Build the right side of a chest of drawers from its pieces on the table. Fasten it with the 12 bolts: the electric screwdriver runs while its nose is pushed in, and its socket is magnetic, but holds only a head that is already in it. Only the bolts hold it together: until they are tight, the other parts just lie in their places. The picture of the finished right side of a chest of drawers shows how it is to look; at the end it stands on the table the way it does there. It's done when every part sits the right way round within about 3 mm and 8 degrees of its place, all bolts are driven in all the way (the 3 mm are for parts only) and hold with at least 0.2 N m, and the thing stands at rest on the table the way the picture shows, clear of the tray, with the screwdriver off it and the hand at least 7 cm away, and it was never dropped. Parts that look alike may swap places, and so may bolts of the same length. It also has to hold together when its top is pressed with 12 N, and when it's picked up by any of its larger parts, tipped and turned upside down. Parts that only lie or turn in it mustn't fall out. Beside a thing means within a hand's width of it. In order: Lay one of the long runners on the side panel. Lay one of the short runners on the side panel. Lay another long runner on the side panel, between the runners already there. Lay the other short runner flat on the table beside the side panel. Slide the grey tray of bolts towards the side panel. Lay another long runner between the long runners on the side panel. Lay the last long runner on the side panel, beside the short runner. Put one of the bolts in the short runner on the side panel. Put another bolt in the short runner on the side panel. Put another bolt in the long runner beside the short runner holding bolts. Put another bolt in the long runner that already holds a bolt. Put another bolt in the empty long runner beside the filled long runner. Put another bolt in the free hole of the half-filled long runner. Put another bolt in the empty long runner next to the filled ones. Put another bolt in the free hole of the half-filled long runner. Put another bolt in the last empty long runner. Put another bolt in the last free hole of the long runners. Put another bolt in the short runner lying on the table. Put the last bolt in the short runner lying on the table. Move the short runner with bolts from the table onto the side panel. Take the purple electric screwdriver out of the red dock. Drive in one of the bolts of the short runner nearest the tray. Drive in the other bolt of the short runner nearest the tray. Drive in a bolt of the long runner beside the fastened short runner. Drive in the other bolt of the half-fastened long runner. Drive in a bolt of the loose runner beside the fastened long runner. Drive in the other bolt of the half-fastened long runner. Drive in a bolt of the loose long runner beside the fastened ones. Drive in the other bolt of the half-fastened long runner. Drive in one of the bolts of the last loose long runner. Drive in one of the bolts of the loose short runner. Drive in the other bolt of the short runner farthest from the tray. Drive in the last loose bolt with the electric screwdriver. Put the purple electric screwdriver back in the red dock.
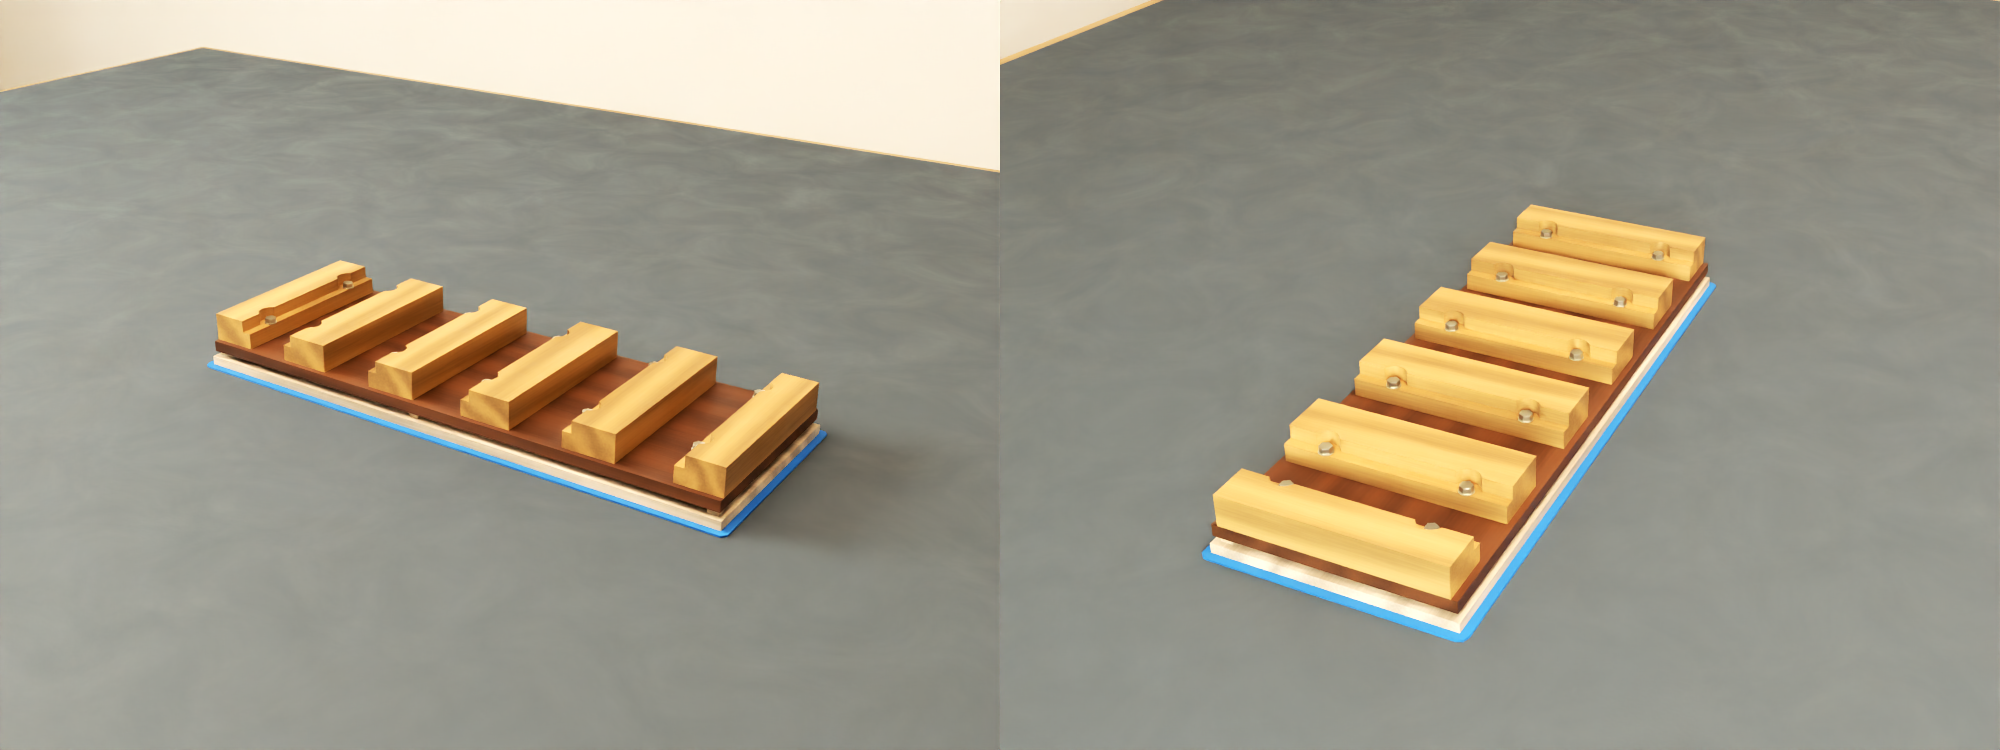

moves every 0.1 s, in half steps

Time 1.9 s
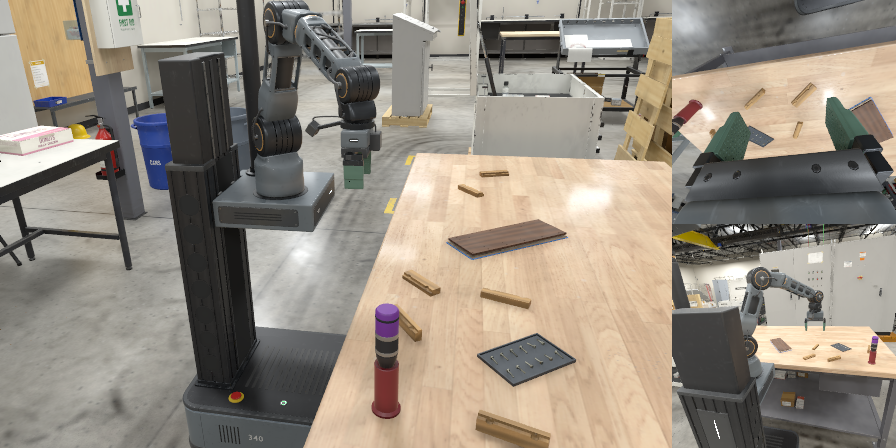C522 R511585521500600500520500598094e473508591

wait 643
R501500502
R507500512499502502500
R513498527501504502500
R524498545503506505500
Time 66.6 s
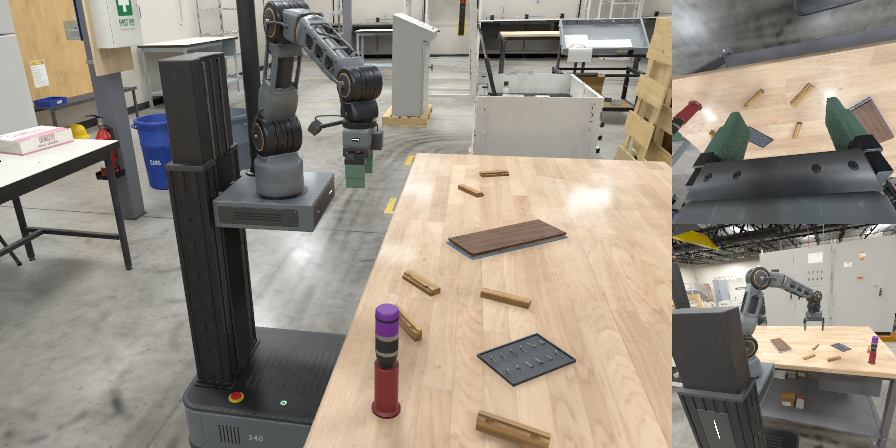C522 R513585523499600500521500598094e473507592

R531498562502506507500
R543498578502508507500
R548496588504510507500
R549498592503512509500
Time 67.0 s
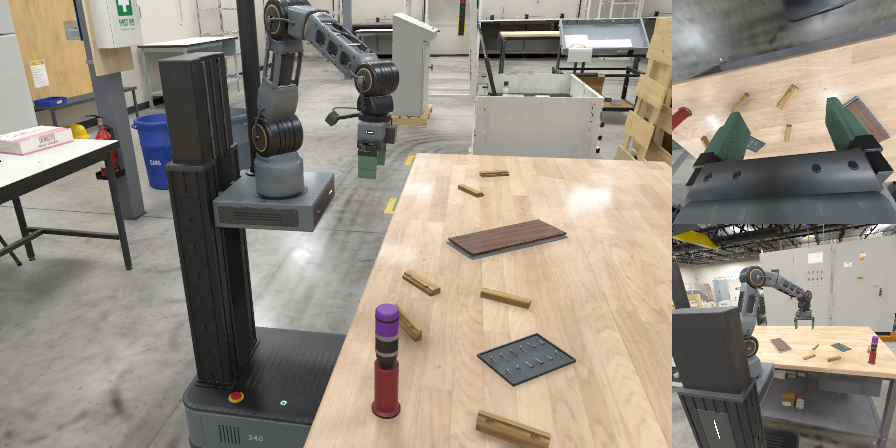C522 R521585538494600502527499596094e473506599

R547496594503512509500
R547494594503510509500
R547492592504510507500
R548494590505510510500
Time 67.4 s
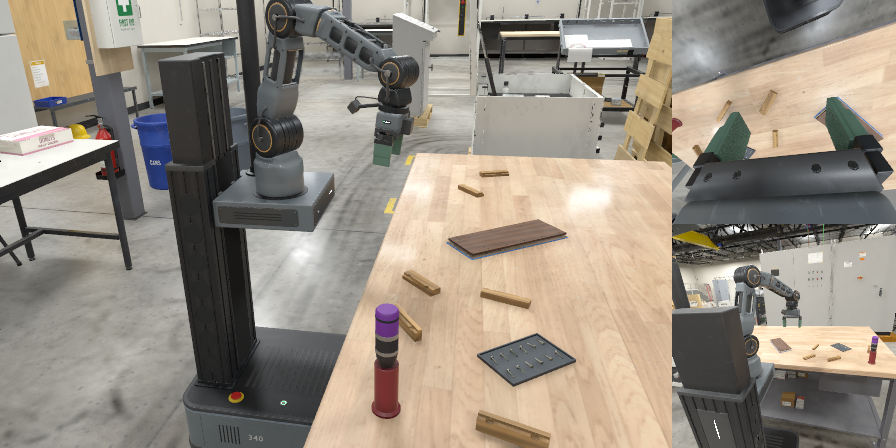C522 R531584558488599505534500594094e474505604

R544496587505510510500
R541498577504510507500
R537498564503508505500
R528498546503506503500
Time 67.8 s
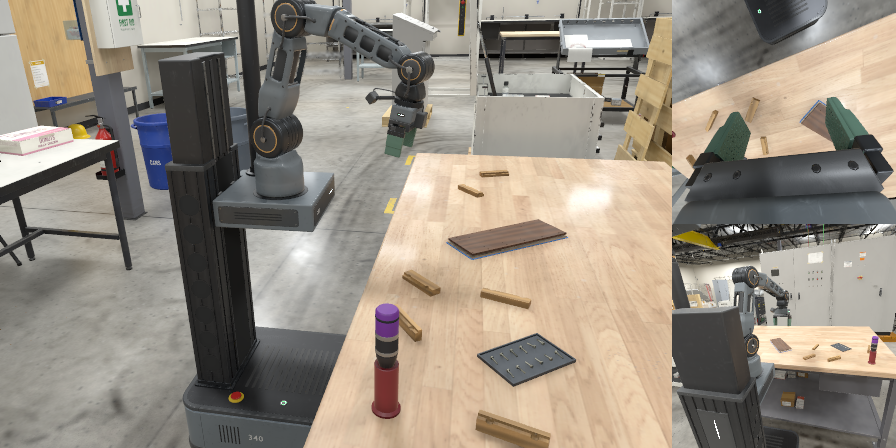C522 R539583574482598508541500591094e477505607

R516498530503504503500
R506498514
hold
hold
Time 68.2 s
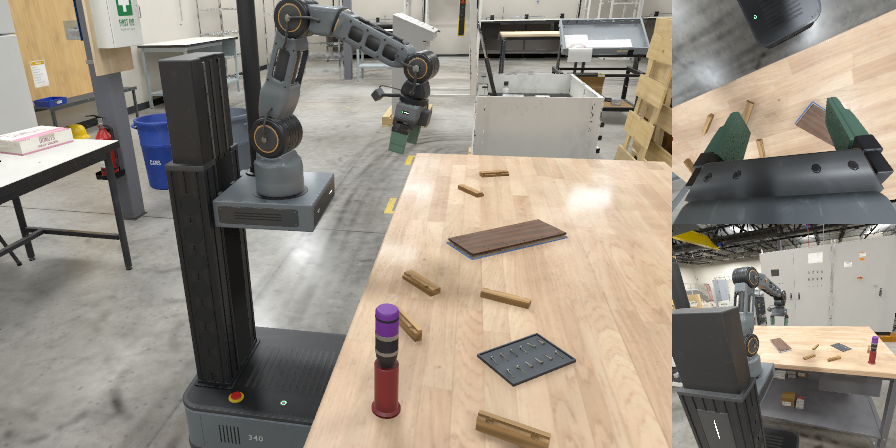C522 R541583578481598509542500591094e478506607

hold
hold
R501502498
R500510500e500510500
R500524500e500524500
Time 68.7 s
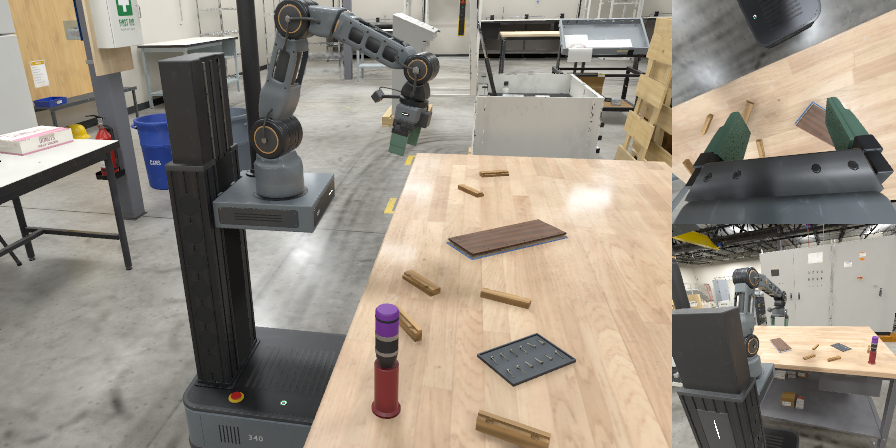C522 R541584578481598509542500591094e479506607

R500540500e500542500
R500548500e500550500
R500548500e498550501
R500536500e498540501
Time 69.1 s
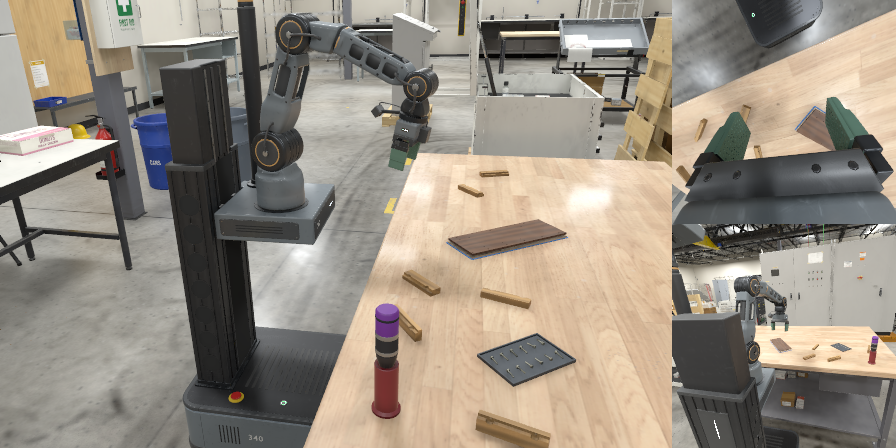C522 R541594578481598509542500591094e479515607

R500520500
hold
hold
hold
hold
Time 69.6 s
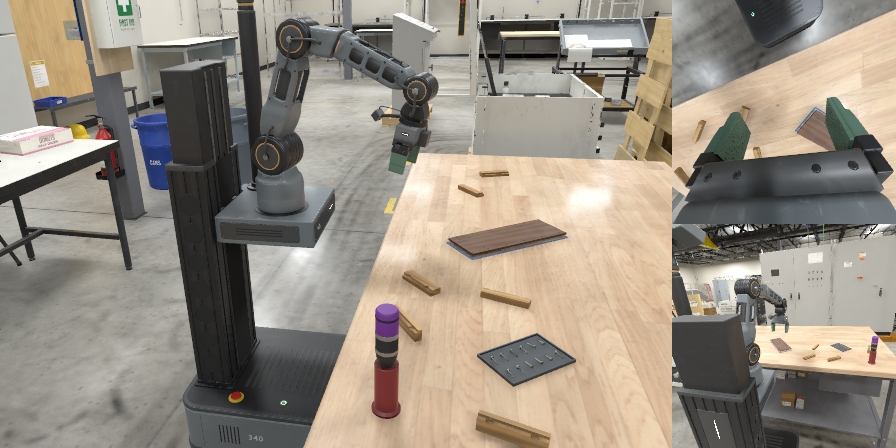C522 R541595578481598509542500591094e479518607

hold
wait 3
R499500496 B502500492
R494500486500504500500 B507500477
R487500469500510500500 B513500458
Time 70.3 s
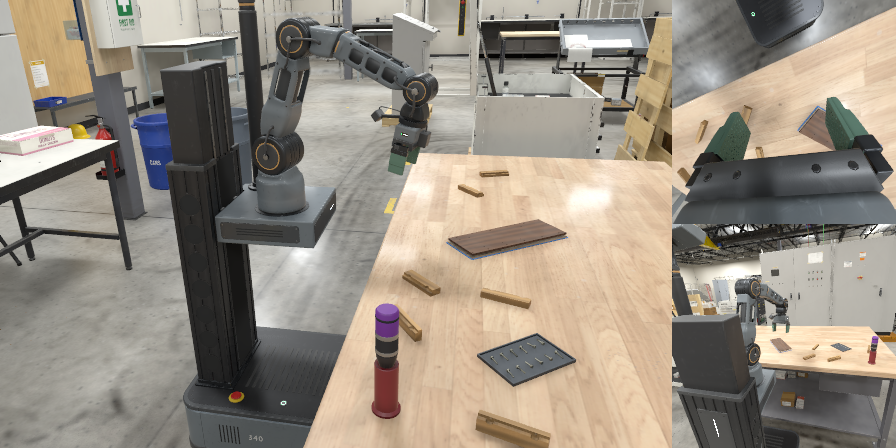C522 R541595576481598509543500590094e479518605

R480500456500514500500 B517499443
R474500454500514500500 B520499433
R478500464500512500500 B521499430
R486500479 B521499432
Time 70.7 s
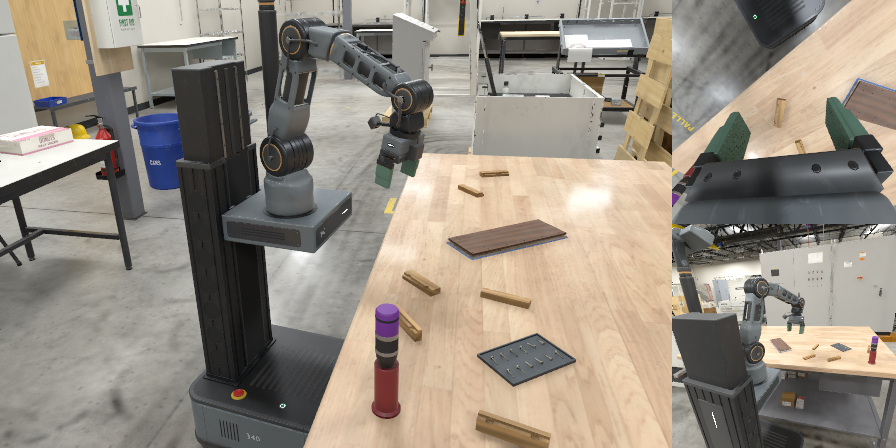C522 R534595551484598514565499576094e483518595

B519499438
R505500506500498500500 B515499450
R518500518500494500500 B511500466
R530500530500488500500 B505500485
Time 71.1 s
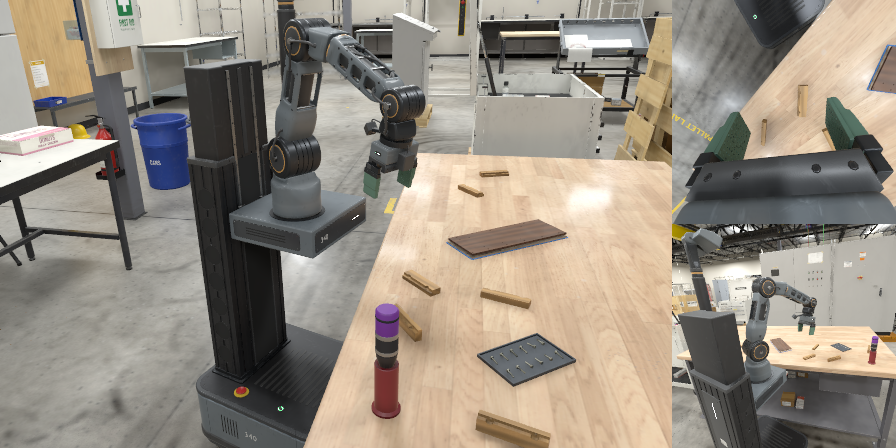C522 R528595534487598517577499563094e485518588

R537500536500486500500
R533500535498488499500
R522500524500492500500
R513500512500494500500
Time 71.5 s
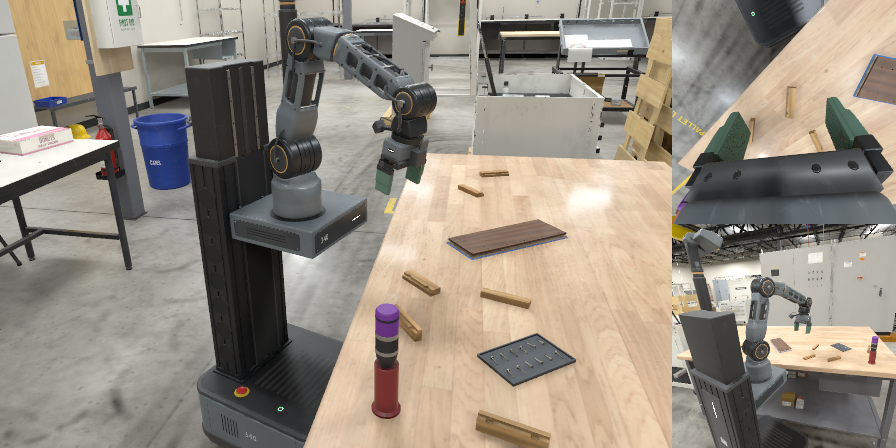C522 R535595540486598515572500569094e487518590

R503500503
R500500500500500500500
hold
hold
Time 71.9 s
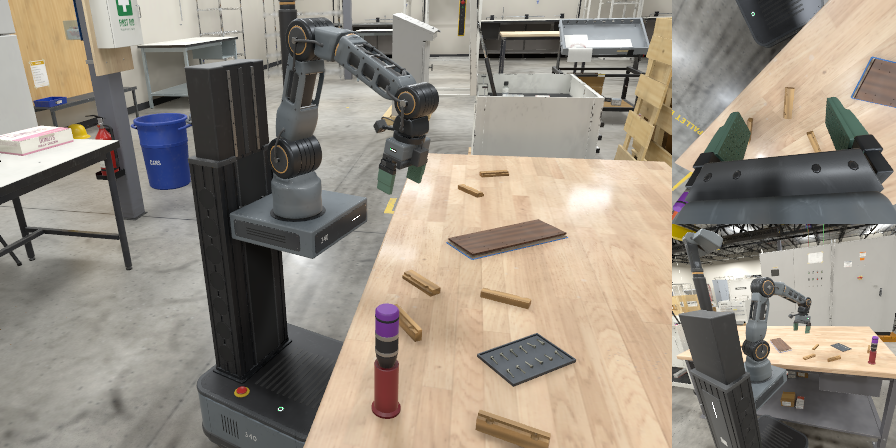C522 R535595540485598515571500570094e487518590

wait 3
R502500501 B502500504
R508500509500498500500 B507500517
R519500520500492500500 B513500536
R531500535500486500500 B520501553
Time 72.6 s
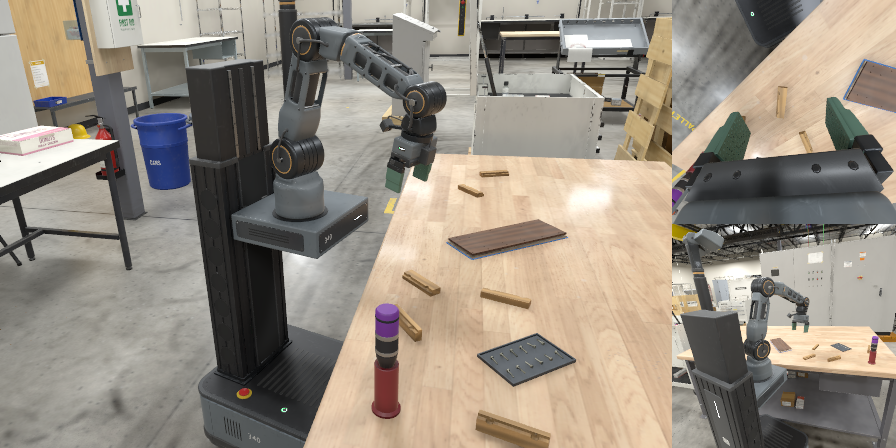C522 R542595545485598514566500575094e490518590

R531500541500486500500 B524501563
R525500535500488500500 B526502567
R514500523500492500500 B524502564
R504500507500498500500 B521501556
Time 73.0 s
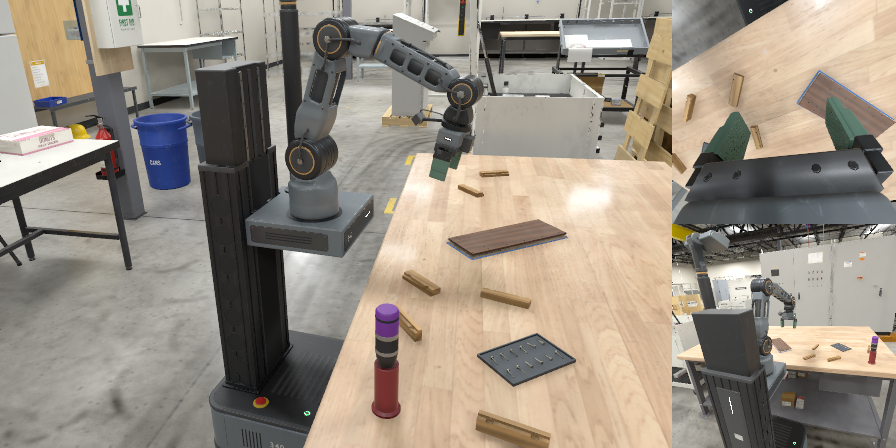C522 R567595565481598509543500590094e504518594

R493500488500504500500 B516501539
R485500468500510500500 B510500522
R482500457500514500500
R481500454500514500500
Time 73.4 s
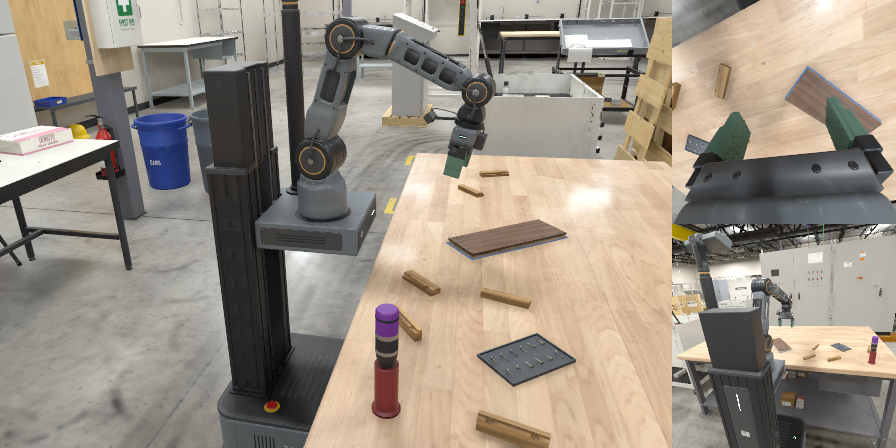C522 R573595566481598509542500591094e509518594

R483500466500510500500
R491500481
R498500493500502500500
hold
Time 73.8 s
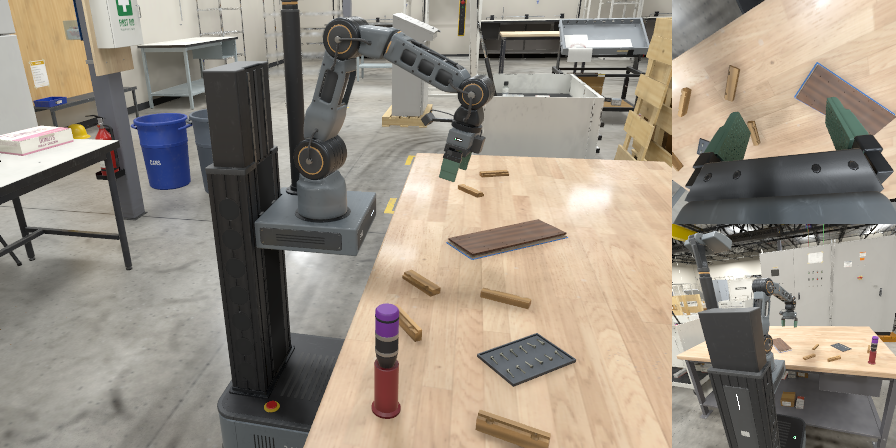C522 R570595561481598510546500589094e509518593

R500500500
hold
hold
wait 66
R495508494500502500500
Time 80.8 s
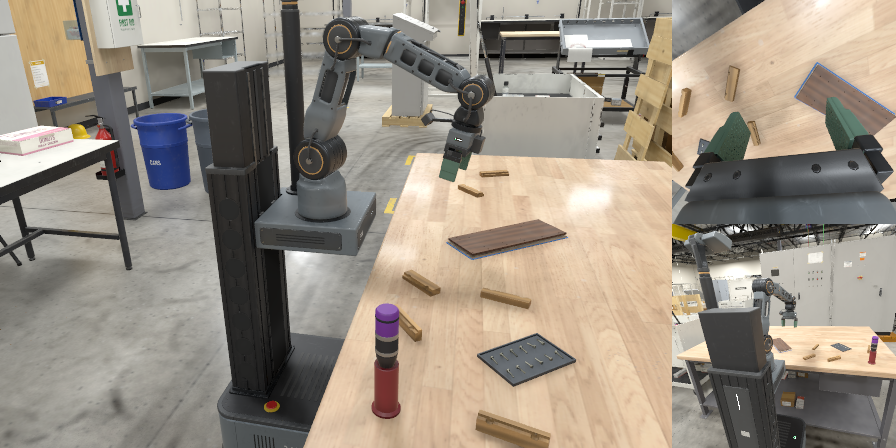C522 R570596561481598510546500589094e509518593

R491518487499506498460
R484532476497512497460
R476544468495516496460
R470560455495520494500
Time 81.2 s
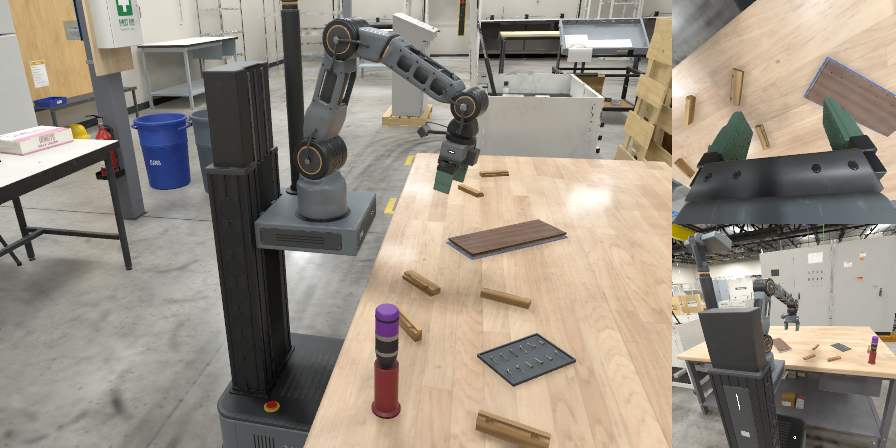C522 R566603556484598509554501584083e509518591

R466568446494524492463
R463572443492526491500
R463572443492524493500
R466570441492524493500
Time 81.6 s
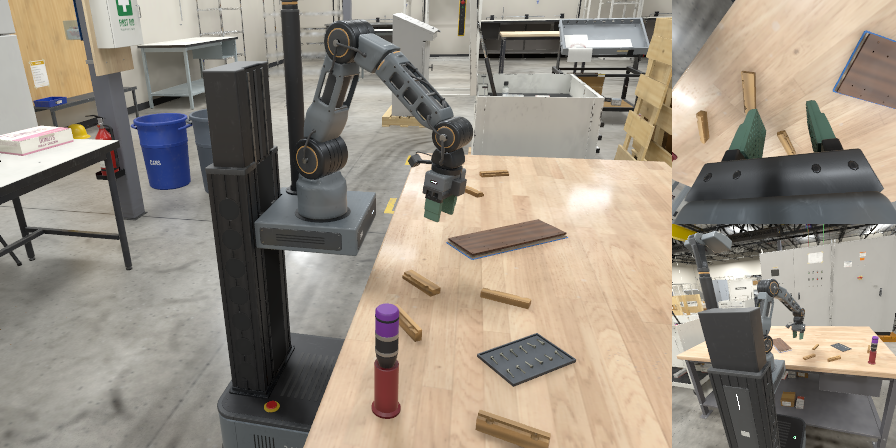C522 R560616545491599507567501574052e510519586

R466570439492526493500
R464568441492526491500
R465568443494524492500
R468562448494522494500
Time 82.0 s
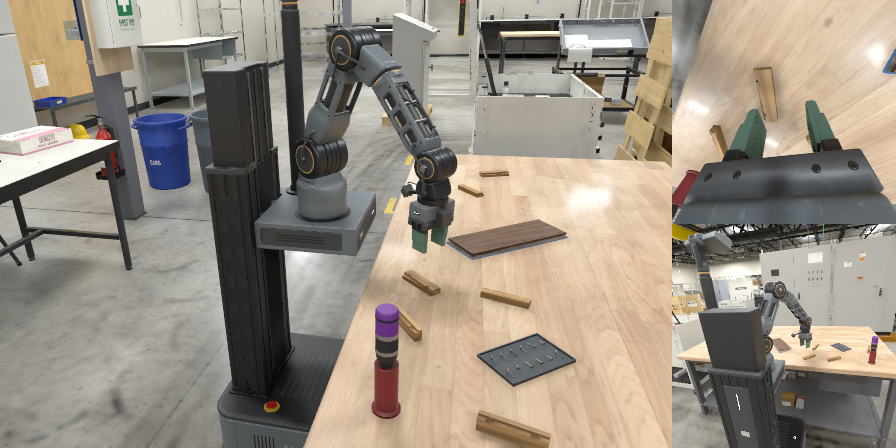C522 R551633532497600504581500559051e513523577

R470556453493520496500
R477540466495516496500
R486526479497510497500
R495514490
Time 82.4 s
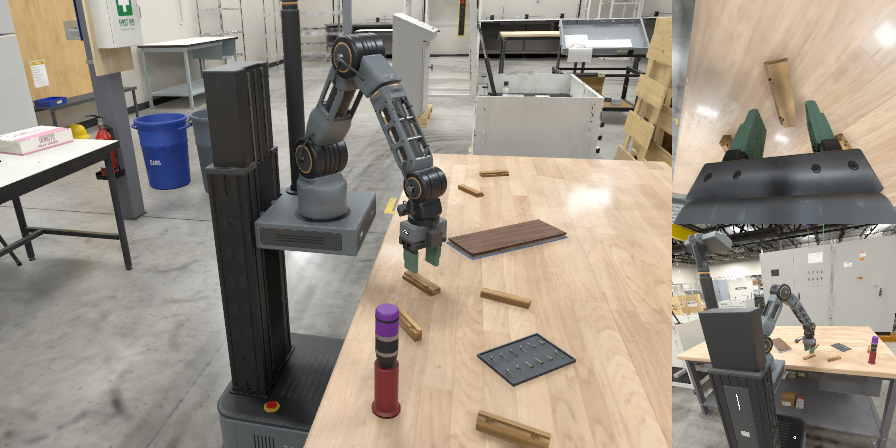C522 R547640525500600501586500551051e514526570

hold
hold
R500498500
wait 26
R500504500
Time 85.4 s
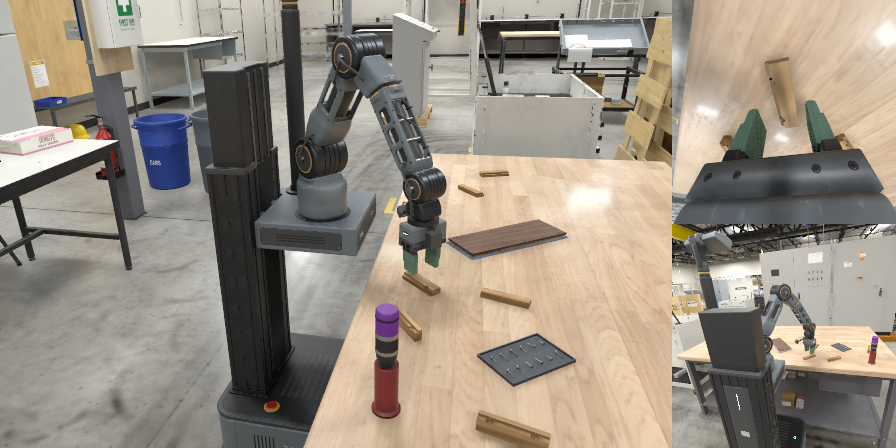C522 R547641525500600500586500551051e514527570

R499510502
R499520502
R500530500
R502534501
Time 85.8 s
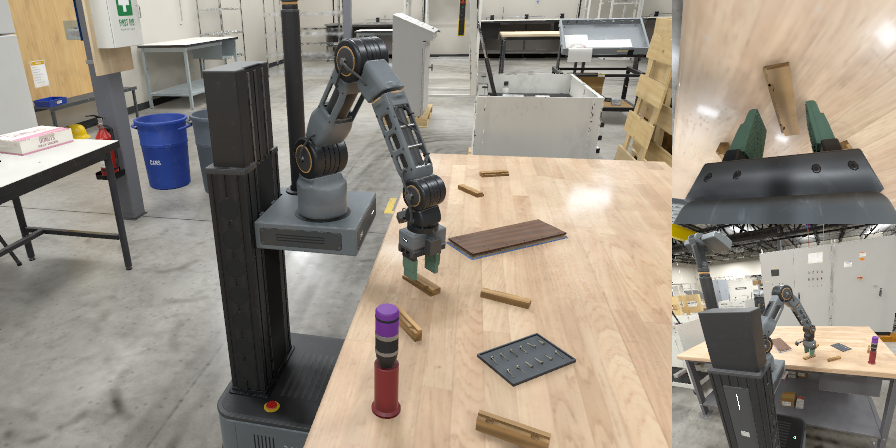C522 R547645525500600500586500551051e515528568

R502534501
R501528502
R500522500
R500514500
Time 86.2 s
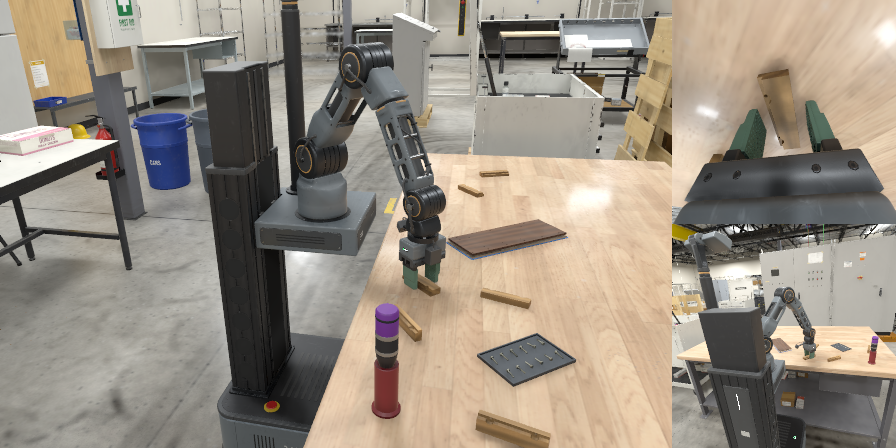C522 R547651525500600500586500551051e518531564

R500510500
hold
hold
R500498500498502499460
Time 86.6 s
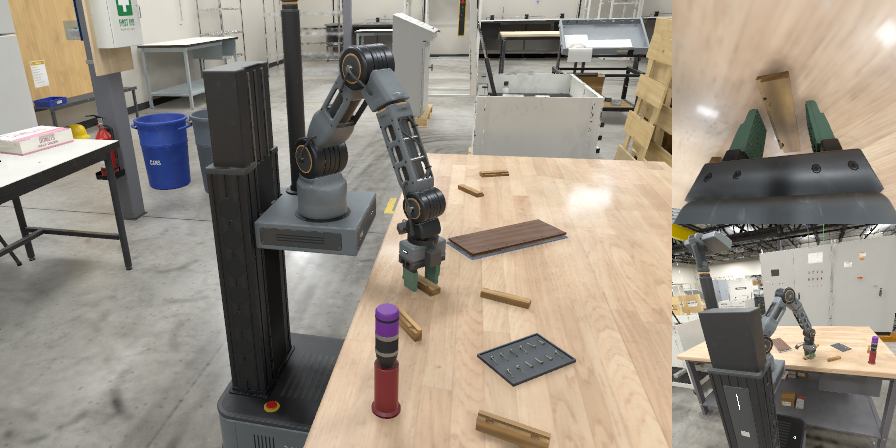C522 R547652526500600500586500551051e519532564

R500500500500502500460
R500500500500500500460
hold
hold
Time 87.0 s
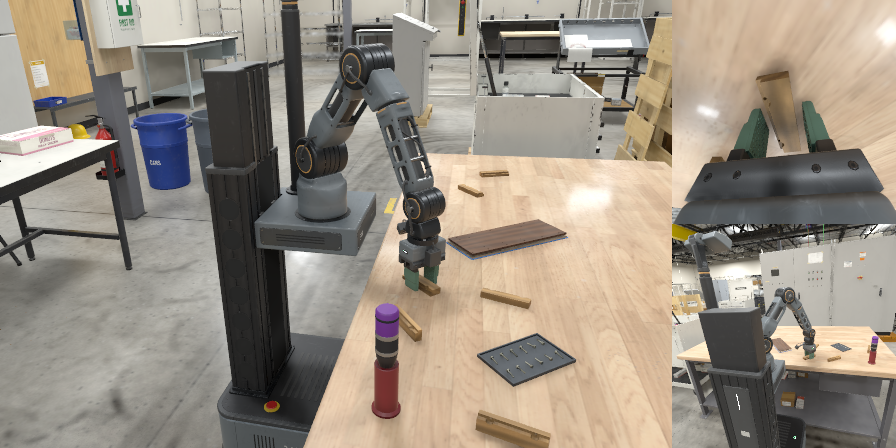C522 R547652525500600500586500551044e519532564

R500500500500500500460
R500500500500500500465
hold
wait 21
R500496500
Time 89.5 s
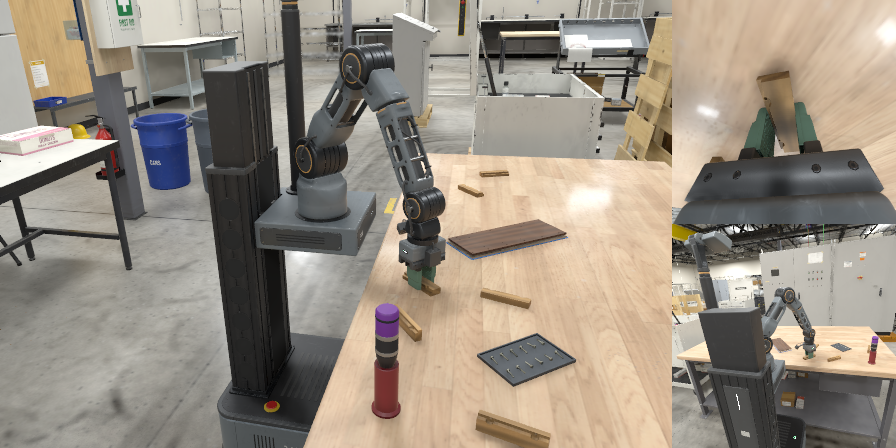C522 R547652526500600500586500551027e519532564

R500492500
R502488501
R502486501
R508484509
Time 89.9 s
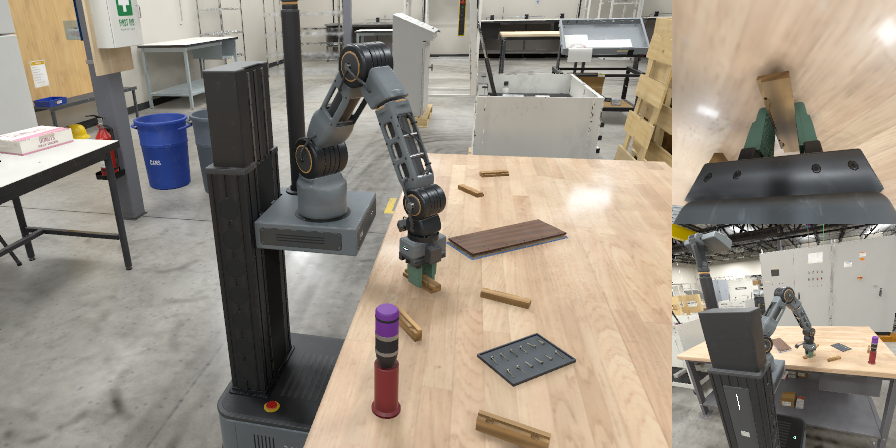C522 R548650526500600500586500551027e518531565

R519482520500502500500
R533482537500504500500
R544484553500504500500
R557484566500504500500
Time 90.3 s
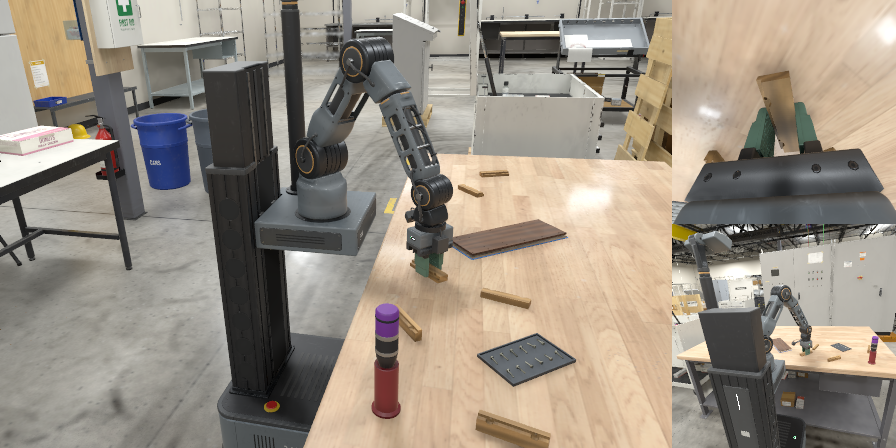C522 R554646533500600500587500549027e519528570

R566488572500504500500
R569490574502506499500
R571492576502506499500
R570494578501506498500
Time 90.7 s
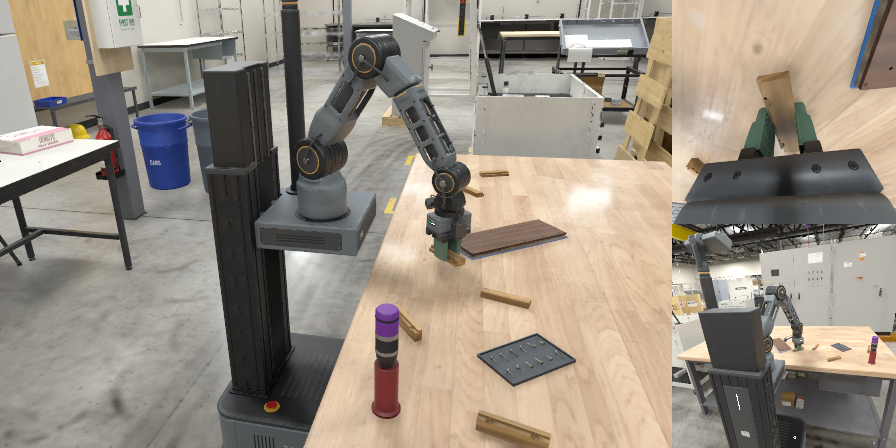C522 R568644548500600500589500545027e524528578

R570496578500506500500
R571494576501506498500
R571490576502506499500
R567490575502506499500
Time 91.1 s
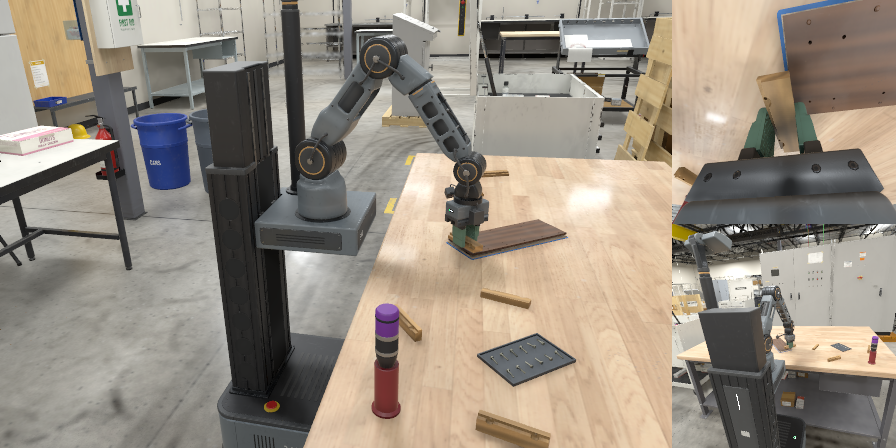C522 R582642564500600500591500541027e531529586

R562494569500506500500
R551502558500504500500
R539508543
R525510527501502498500
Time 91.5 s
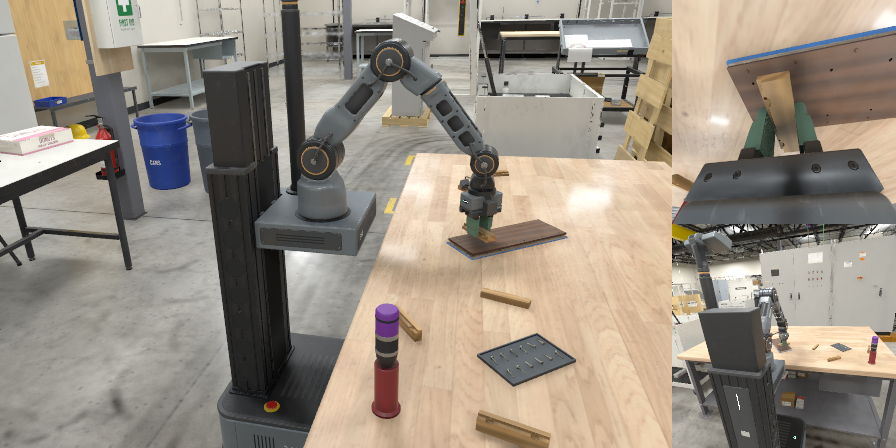C522 R593642576500600500592500539027e536531591

R513512512
R505510504
hold
hold
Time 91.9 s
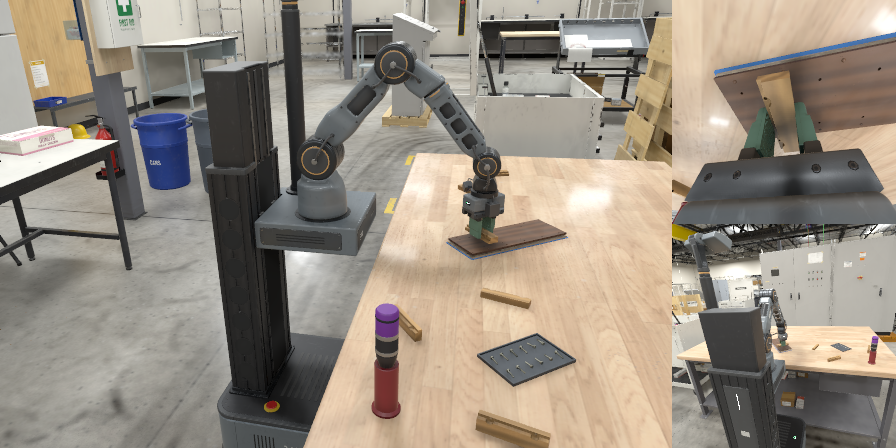C522 R595644578501600500593499538027e538533591

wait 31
R498502499
R498504499
R498508499
R498510499
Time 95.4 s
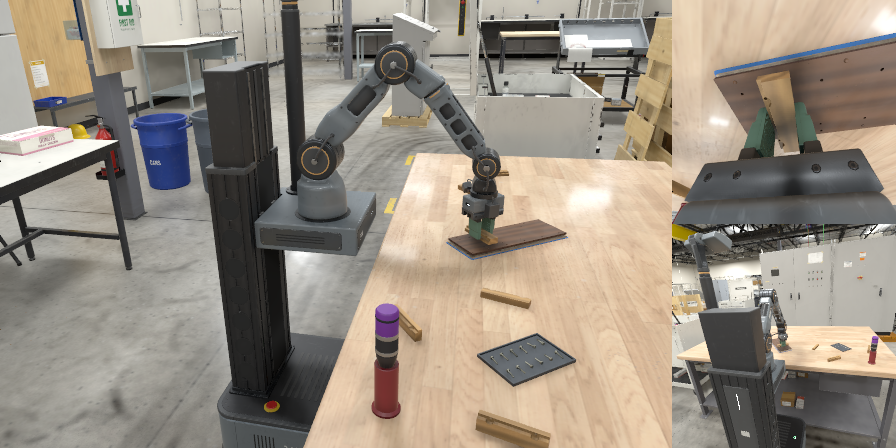C522 R595645578501600500593499538027e538533591

R501512498
R501512498
R501510498
R500506500
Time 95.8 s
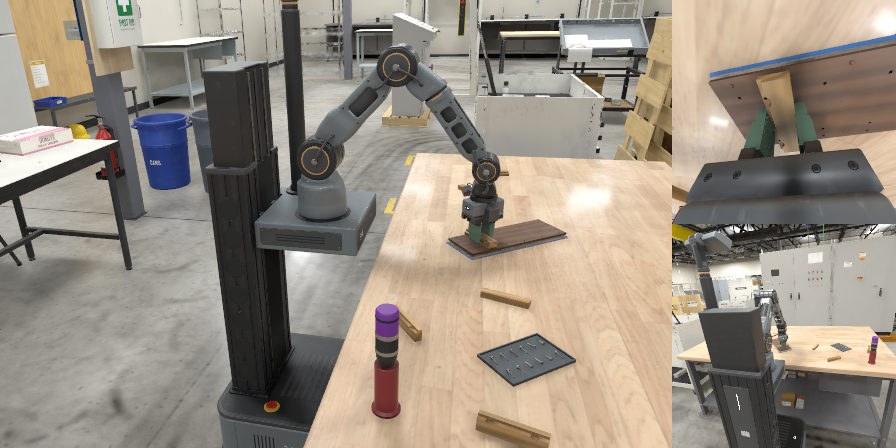C522 R595647577501600500593500538027e540534591

R500504500
R500504500
R500504500
R500504500499500502500
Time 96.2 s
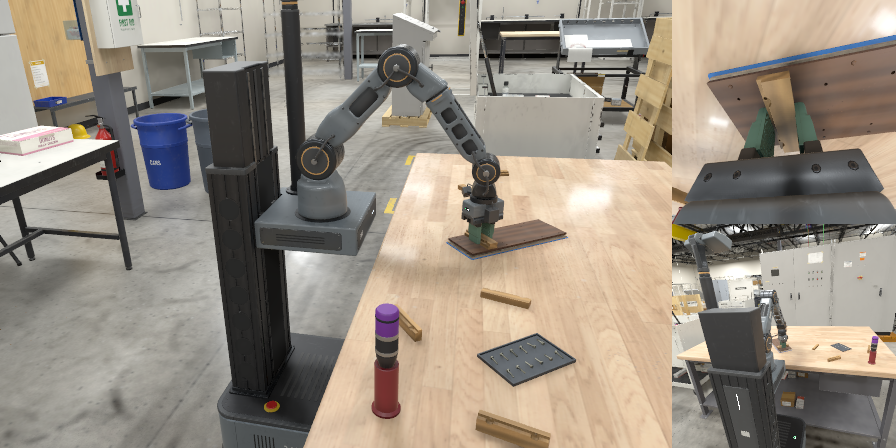C522 R595648577501600500593499538027e540535591

hold
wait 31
R500502500
R500502500500500500515
R500502500500500500511
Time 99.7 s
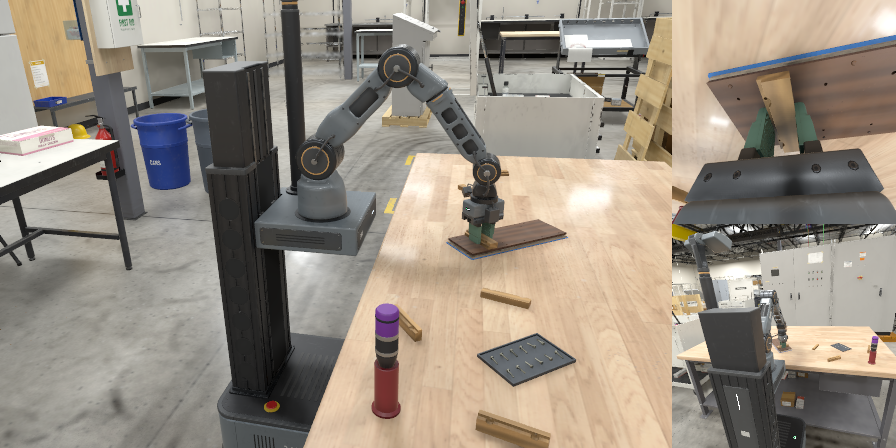C522 R595648577500600500592500538027e540535591

hold
hold
hold
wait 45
R500494500
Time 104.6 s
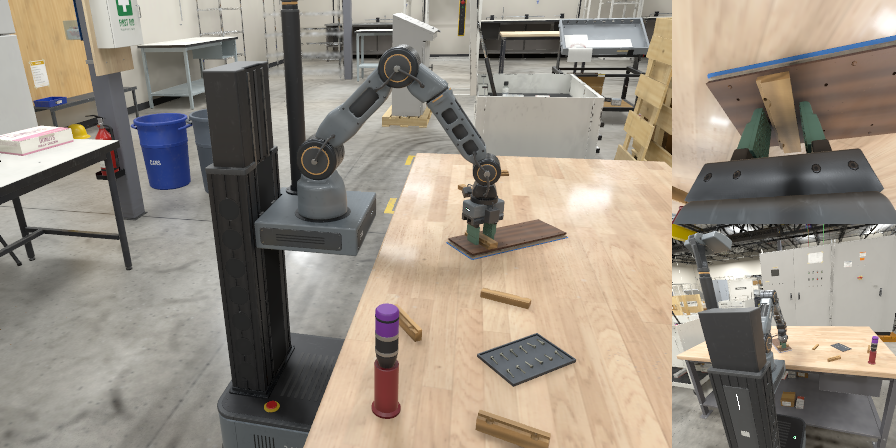C522 R595648577500600500593500538038e540535591

R500488500
R501482498
R501478498
R499478496
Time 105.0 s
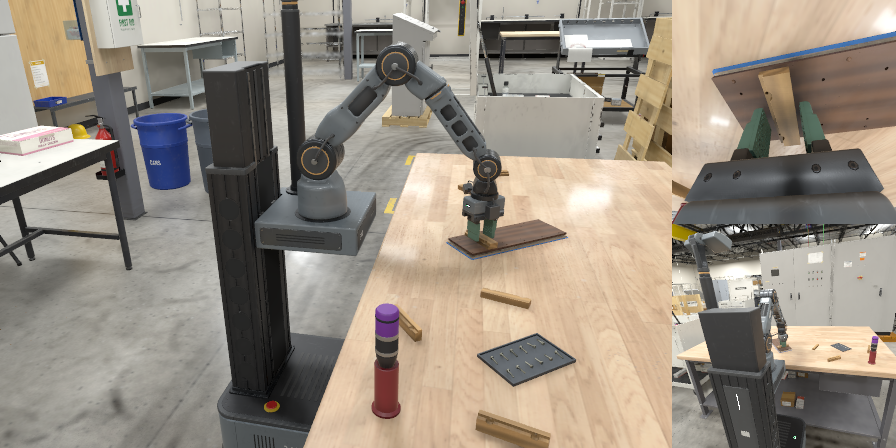C522 R595645577500600500592500538038e538533591

R498482493500498500509
R498486479502494501500
R500488460503490503500
R499490437506484506500
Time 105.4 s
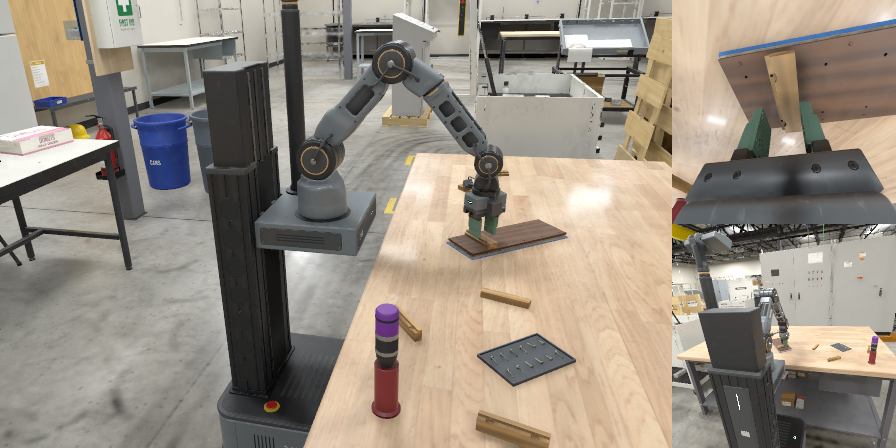C522 R595642574500600501591500541038e537532589

R496494419506480506500
R494498404508476507500
R494500396508474507500
R496500392508474507500
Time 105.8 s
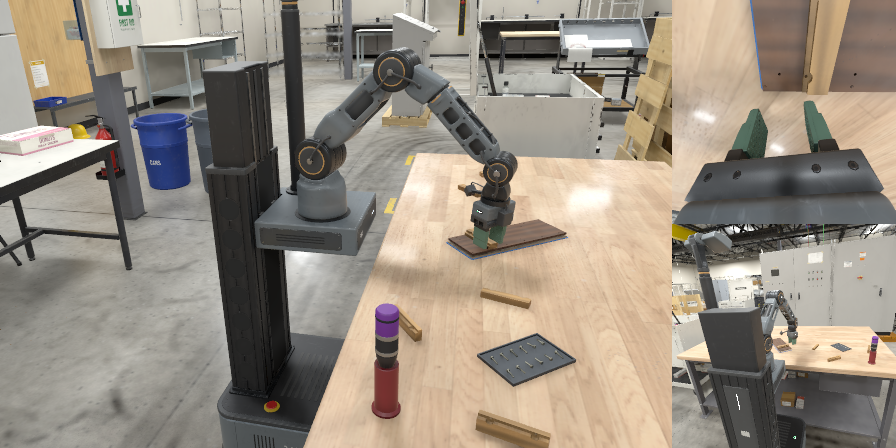C522 R594641554494600507583501556047e538537579

R494498396508474509500
R496496398508474509500
R496498396508474507500
R495498394506474506500
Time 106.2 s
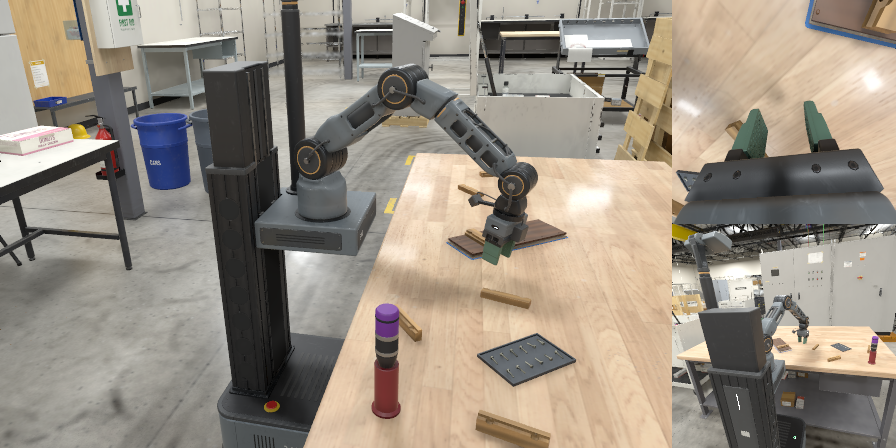C522 R593640532487599511571501571047e540546567

R492498395506474506500
R494498404506476506500
R495498415506478506500
R499498435505484506500
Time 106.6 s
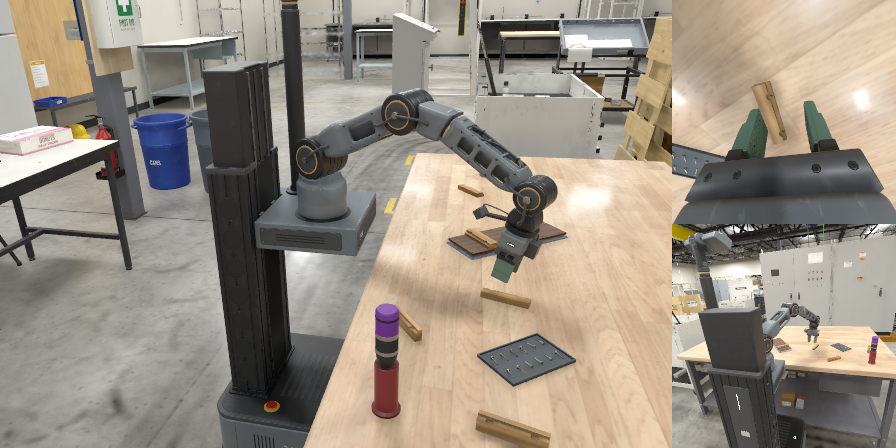C522 R591639512480597514557500582047e542558557

R501500456503490503500
R501500477499494502500
hold
R500500500500500500500
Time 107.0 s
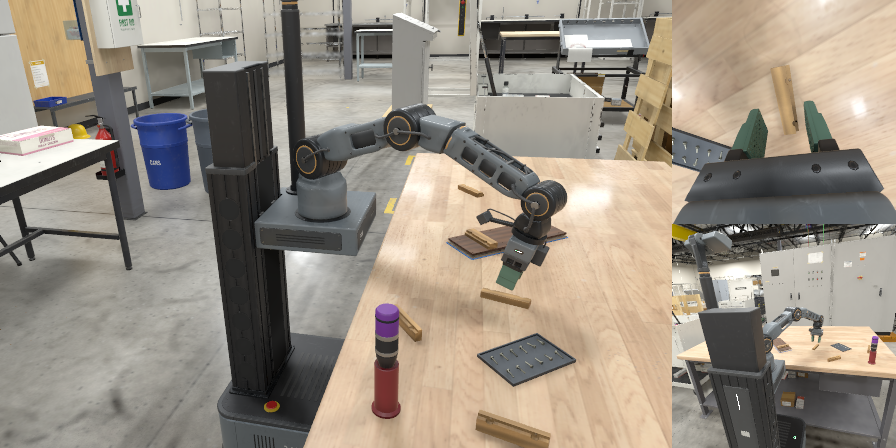C522 R591639506478597514553500585047e543565553

hold
hold
hold
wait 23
R500506500
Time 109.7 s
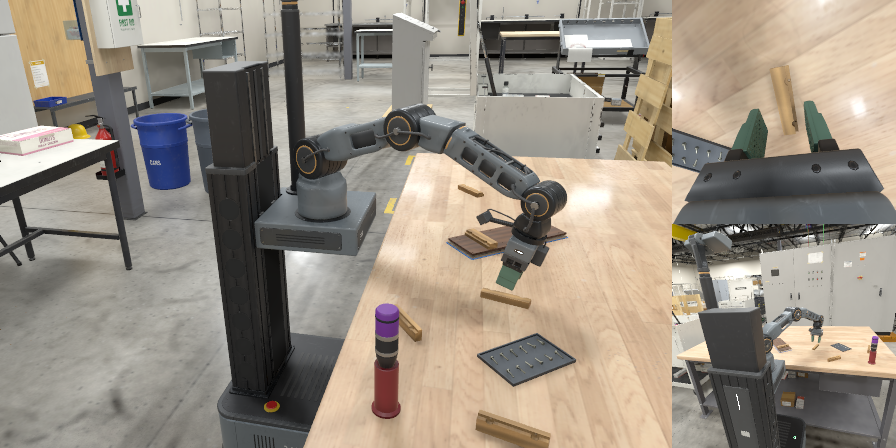C522 R591639506478597514553499585047e543565553

R499512502
R499522504
R496528505
R496534505
